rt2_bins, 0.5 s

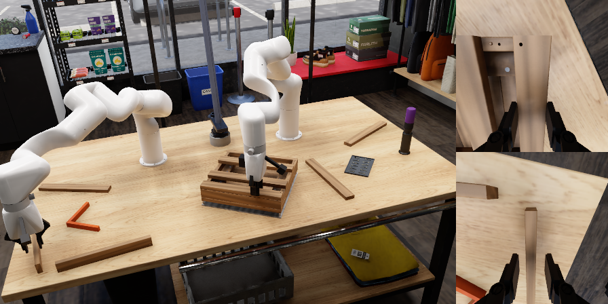R 582 -767 74, 1 0 -100, 19 -98 0, 35. L 576 -5 111, 1 1 -100, 83 -56 0, 37. Camera 1753 -376 946, -85 20 -49, 26 96 -6

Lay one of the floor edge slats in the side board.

0 128 128 128 128 128 128 156 128 129 130 128 128 128 106
